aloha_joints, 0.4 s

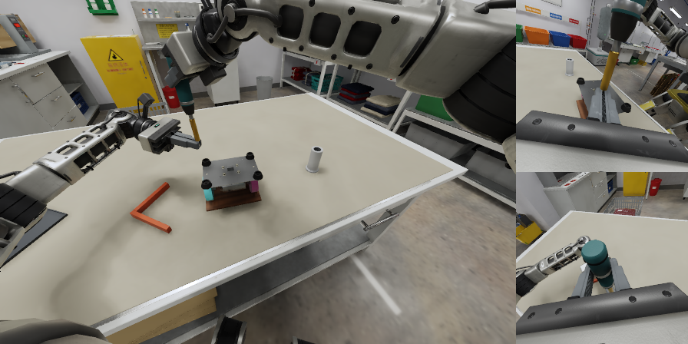R joints 107 -5 -84 70 -86 40 11, 474 267 326, 30 81 -51, 94 -34 0, 30. L joints 45 57 -36 71 -35 89 -85, 473 271 168, 0 -99 -16, -100 0 0, 3. Torso joints 300. Base. Head 13 42. Camera 122 19 420, 73 17 -67, 22 -98 0
[0.791, 0.995, -0.626, 1.233, -0.617, 1.560, -1.475, 0.03, 1.866, -0.093, -1.475, 1.224, -1.493, 0.701, 0.200, 0.27, 0.300, 0.000, 0.000, 0.000, 0.224, 0.729]

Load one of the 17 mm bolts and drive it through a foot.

[0.800, 0.998, -0.624, 1.241, -0.616, 1.557, -1.463, 0.00, 1.865, -0.091, -1.474, 1.228, -1.494, 0.695, 0.204, 0.19, 0.300, 0.000, 0.000, 0.000, 0.222, 0.729]
